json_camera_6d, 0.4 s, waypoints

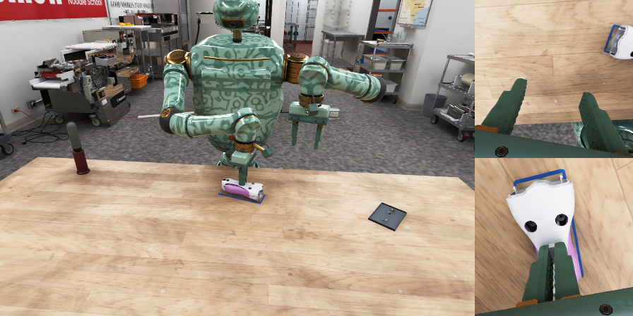R 18 77 972, -4 88 47, -36 43 -83, 4. L 210 -47 895, -1 89 45, -93 -17 32, 57. Base. Camera 1326, 1 -89 -45
{"right": {"position": [0.018, 0.077, 0.972], "rotation": [0.934, 0.198, -0.299, -0.357, 0.426, -0.832], "gripper": 0.004}, "left": {"position": [0.210, -0.047, 0.895], "rotation": [-0.363, 0.417, -0.833, -0.932, -0.173, 0.319], "gripper": 0.057}, "base": [0.000, 0.000, 0.000]}

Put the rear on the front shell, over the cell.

{"right": {"position": [0.018, 0.079, 0.974], "rotation": [0.934, 0.180, -0.309, -0.357, 0.421, -0.834], "gripper": 0.000}, "left": {"position": [0.210, -0.047, 0.895], "rotation": [-0.363, 0.417, -0.833, -0.932, -0.174, 0.318], "gripper": 0.057}, "base": [0.000, 0.000, 0.000]}
